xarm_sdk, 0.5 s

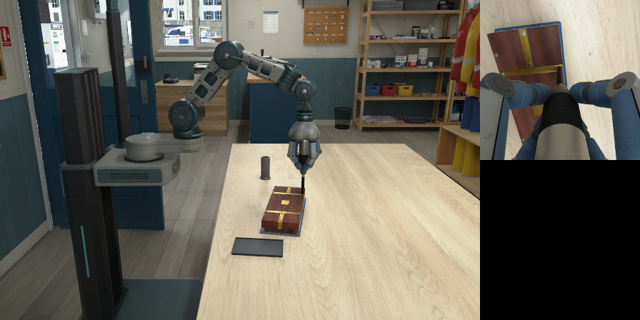R 642 -102 921, -1 -5 -100, 45 -89 4, 23, tips 0 -26 155, 28 0 156, 0 16 156, -15 0 156. Base. Camera 430 -1495 1374, -1 95 -30, 100 1 -1
arm.set_servo_cartesian([642.3, -101.7, 921.5, 177.5, 1.8, 26.6])
arm.set_gripper_position(122)
arm.move_thumb(0.0, -25.8, 155.1)
arm.move_index(27.7, 0.0, 155.6)
arm.move_middle(0.0, 16.2, 156.0)
arm.move_ring(-14.8, 0.0, 156.2)
base.move(0.0, 0.0, 0.0)

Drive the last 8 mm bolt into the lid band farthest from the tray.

arm.set_servo_cartesian([640.3, -100.2, 918.0, 177.4, 2.0, 26.6])
arm.set_gripper_position(44)
arm.move_thumb(-1.0, 0.2, 141.1)
arm.move_index(-10.3, -7.0, 132.6)
arm.move_middle(-4.0, -15.8, 133.0)
arm.move_ring(22.2, -9.0, 126.2)
